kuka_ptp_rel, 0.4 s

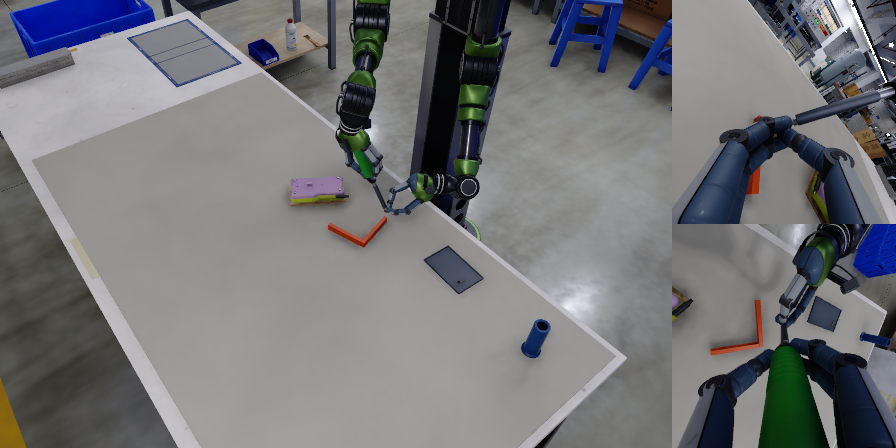R joints -45 34 57 -12 -98 -71, 476 221 990, -21 40 -89, -35 82 45, 15, tips 0 -17 145, 12 15 146, -12 16 146. L joints 44 -8 52 105 -91 -1, 436 272 866, 94 -13 -31, 12 -73 67, 0, tips 0 1 143, 12 0 145, -12 0 145. Torso joints 797. Base. Camera 1246 1074 1995, -42 -55 -73, -79 61 0

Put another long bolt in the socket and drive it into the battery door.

R: PTP_REL {A1 -0.04, A2 -4.97, A3 7.62, A4 -1.49, A5 12.09, A6 -19.61}
R: GRIP(0.4)
L: PTP_REL {A1 -0.03, A2 0.13, A3 -0.20, A4 0.01, A5 0.01, A6 -0.04}
